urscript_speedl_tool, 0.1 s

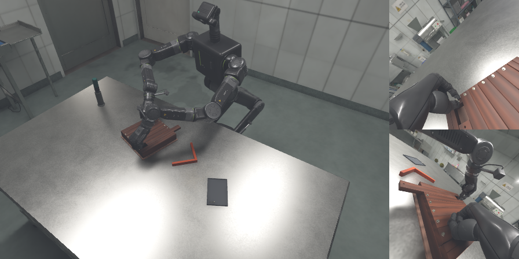R -253 1022 1149, -1 93 -36, -7 -36 -93, 0, tips 34 68 98, 21 43 63, 5 40 64, -10 38 59, -22 37 55. L -288 1004 944, 0 100 0, 75 0 66, 0, tips 12 -38 126, 20 -52 126, 6 -45 69, -10 -42 61, -22 -40 56. Base. Camera 1059, 0 68 73, 100 -1 0

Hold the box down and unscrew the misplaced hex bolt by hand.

speedl(in_tool([0.000, 0.000, 0.000, 0.00, 0.00, 0.00]), a=5) # right
rq_move(255) # right
set_thumb([0.000, 0.000, 0.000]) # right
set_index([0.000, 0.000, 0.000]) # right
set_middle([0.000, 0.000, 0.000]) # right
set_ring([0.000, 0.000, 0.000]) # right
set_little([0.000, 0.000, 0.000]) # right
speedl(in_tool([0.000, 0.000, 0.000, 0.00, 0.00, 0.00]), a=5) # left
rq_move(255) # left
set_thumb([0.006, -0.008, -0.009]) # left
set_index([0.000, 0.000, 0.000]) # left
set_middle([0.000, 0.000, 0.000]) # left
set_ring([0.000, 0.000, 0.000]) # left
set_little([0.000, 0.000, 0.000]) # left
set_base([0.000, 0.000, 0.00])
